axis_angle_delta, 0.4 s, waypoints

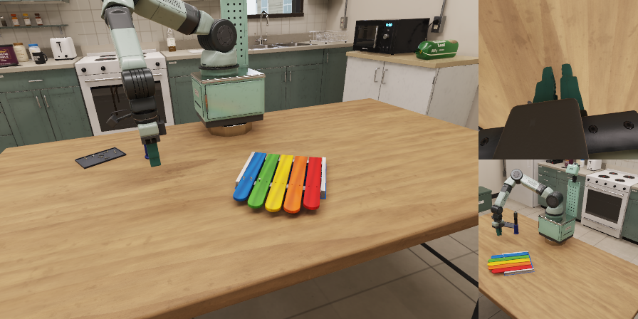R 357 -336 69, 0 3 -100, 100 3 0, 11. Camera 1168 -337 431, -86 28 -43, 32 95 -4

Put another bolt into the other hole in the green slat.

position: -10.8 -11.9 -0.1; rotation: 0.36 -0.08 -0.93 27.8
